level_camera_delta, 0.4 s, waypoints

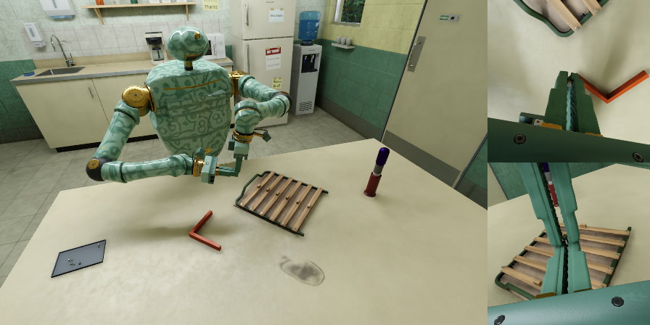R -49 514 706, 98 19 -1, -1 1 -100, 2. L -39 491 705, -18 98 0, -1 0 -100, 6. Base. Camera 692, -2 55 83, 100 3 0

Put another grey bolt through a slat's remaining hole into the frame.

R499500500500500500514 L500499500500500500498 B500500500
